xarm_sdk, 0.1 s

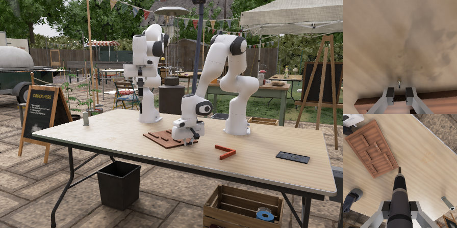R 451 -160 355, 0 0 -100, 55 -84 0, 30. L 472 177 21, 0 0 -100, 78 -63 0, 18. Camera 1811 738 511, -87 -44 -21, -45 89 0
right.set_servo_cartesian([451.1, -159.9, 355.4, 179.8, -0.2, 33.4])
right.set_gripper_position(316)
left.set_servo_cartesian([472.3, 176.8, 20.6, -180.0, -0.2, 50.9])
left.set_gripper_position(191)

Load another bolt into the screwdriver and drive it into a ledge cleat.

right.set_servo_cartesian([451.1, -160.0, 356.3, 179.8, -0.2, 33.4])
right.set_gripper_position(0)
left.set_servo_cartesian([472.3, 176.8, 17.0, -180.0, -0.2, 50.9])
